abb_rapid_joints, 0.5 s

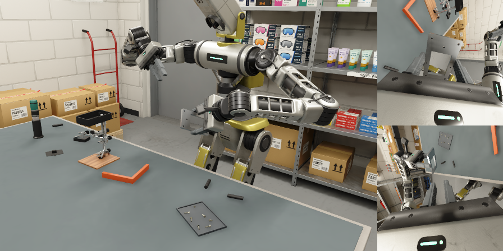R joints 80 45 -60 116 -70 68 -126, 379 -26 373, 0 75 -66, 28 -64 -72, 20. L joints 31 65 -31 107 -55 69 -4, 394 186 249, 0 -87 -49, -44 -44 78, 69. Torso joints 428. Base. Camera 1102 949 595, -63 -71 -33, -75 66 2
T_ROB_R: MoveAbsJ [80.3,45.3,-59.8,116.1,-69.6,68.0,-126.0], vmax, fine, tool0;
T_ROB_R: g_MoveTo 19.6;
T_ROB_L: MoveAbsJ [31.3,65.4,-31.4,107.2,-54.5,69.5,-4.0], vmax, fine, tool0;
T_ROB_L: g_MoveTo 68.8;
Set_torso [427.6];
Set_base [0.0,0.0,0.0];

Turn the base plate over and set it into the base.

T_ROB_R: MoveAbsJ [49.1,53.4,-43.7,112.7,-50.5,52.8,-171.0], vmax, fine, tool0;
T_ROB_L: MoveAbsJ [34.4,53.5,-33.0,109.7,-54.6,61.0,0.3], vmax, fine, tool0;
T_ROB_L: g_MoveTo 58.7;
